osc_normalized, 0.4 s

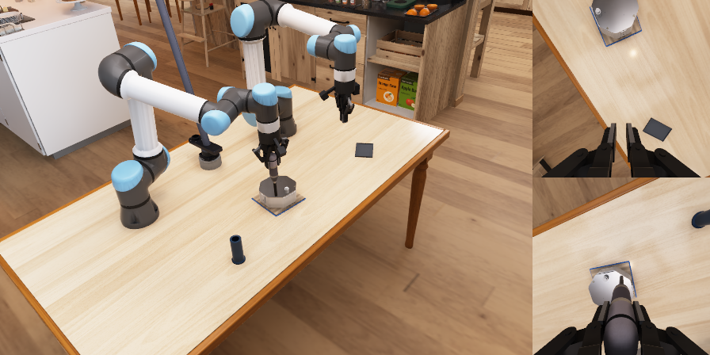R 473 -70 243, -7 11 -99, -34 -94 -8, 31. L 540 261 301, 1 0 -100, -87 50 -1, 13. Camera 1403 -985 1093, -59 56 -58, 72 69 -8

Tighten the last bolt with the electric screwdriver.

[-0.017, 0.016, 0.003, 0.000, 0.000, 0.000, 0.50, 0.000, 0.000, 0.000, 0.000, 0.000, 0.000, 0.69]
